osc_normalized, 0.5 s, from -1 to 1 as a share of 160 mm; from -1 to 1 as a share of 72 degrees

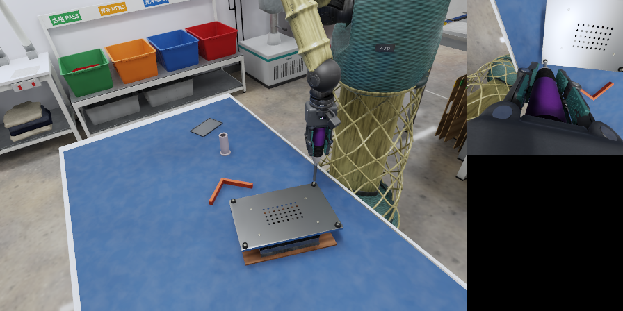R 587 -149 257, 1 1 -100, 38 -93 -1, 35. Base. Camera 1362 -61 831, -71 -35 -61, -37 92 -9

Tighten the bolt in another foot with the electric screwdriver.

[0.014, 0.004, -0.019, 0.000, 0.000, 0.000, 0.55, 0.000, 0.000, 0.000]
